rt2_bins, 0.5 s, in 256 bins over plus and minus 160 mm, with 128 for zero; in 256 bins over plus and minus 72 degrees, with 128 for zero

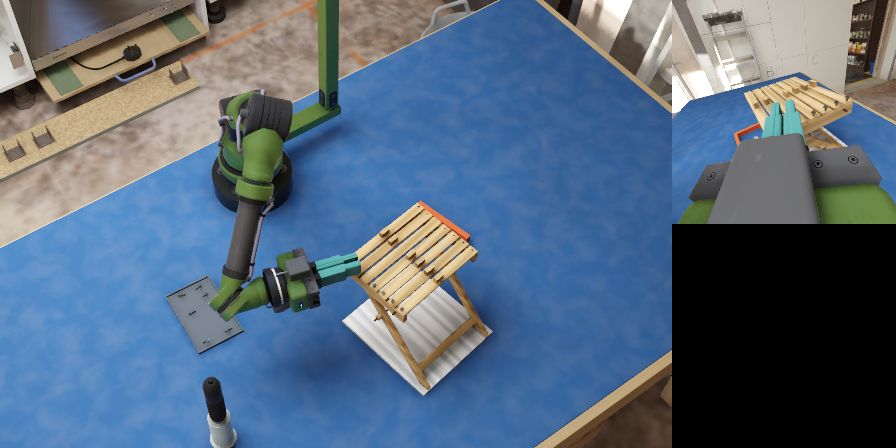R 412 -35 231, 27 96 2, 96 -27 2, 6. Camera 1139 -574 1605, -48 33 -81, 57 82 0

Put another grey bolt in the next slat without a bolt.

0 128 128 127 128 128 128 255
